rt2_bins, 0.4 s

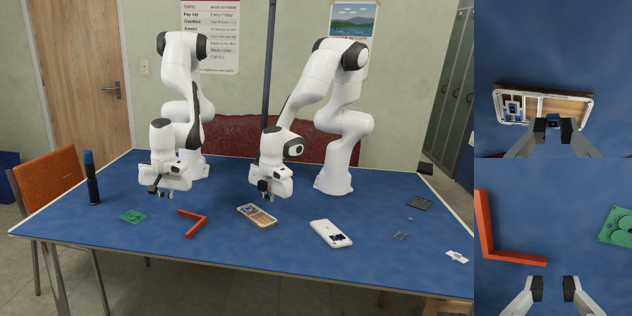R 499 -309 119, -1 0 -100, -6 -100 0, 21. L 368 68 84, 0 0 -100, 59 81 0, 16. Camera 1489 128 681, -92 -16 -36, -18 98 2

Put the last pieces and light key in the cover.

0 128 128 128 128 128 128 189 107 81 108 128 128 107 224
